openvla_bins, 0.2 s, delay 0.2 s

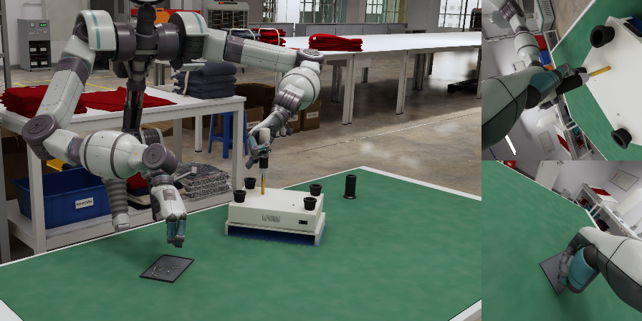R -182 239 1655, -1 98 20, 27 20 -94, 0, tips 24 50 133, 28 66 135, 9 55 85. L 90 -9 1853, 20 67 -72, 98 -19 10, 0, tips 84 -118 98, 31 -53 101, 7 -52 91. Base. Camera 715, 3 -97 -26

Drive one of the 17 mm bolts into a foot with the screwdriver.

132 121 137 110 108 136 1 128 128 128 128 128 128 128 128 128 128 120 125 130 128 129 0 128 128 128 128 128 128 128 128 128 128 128 128
